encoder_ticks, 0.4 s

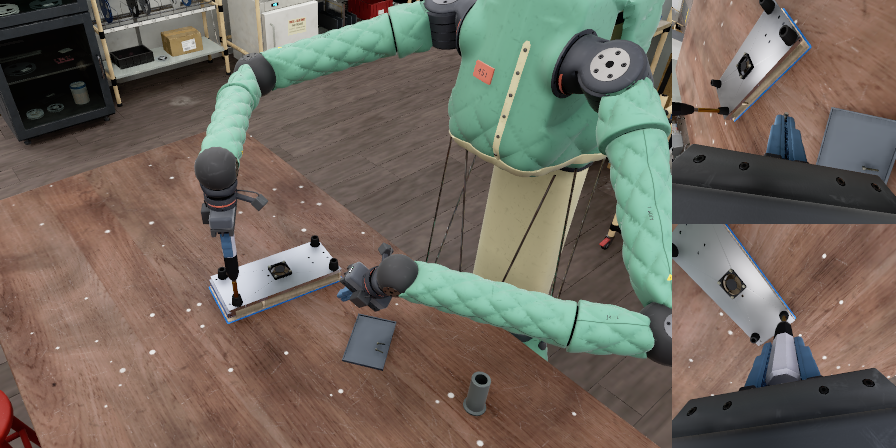R joints 73 34 -76 90 -105 94 88, 852 -133 220, 0 0 -100, 55 83 0, 29. L joints 45 47 -68 114 -106 49 -96, 667 53 100, 13 -67 -73, -44 62 -65, 2. Torso joints 753. Base. Camera 1261 791 1061, -48 -62 -62, -79 61 0
2874,2437,1182,3077,856,3113,3044,29,2561,2581,1280,3343,845,2610,958,2,753,0,0,2048

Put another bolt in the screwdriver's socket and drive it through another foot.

2872,2436,1181,3075,855,3111,3044,19,2451,2563,1384,3317,1037,2452,1174,0,753,0,0,2048
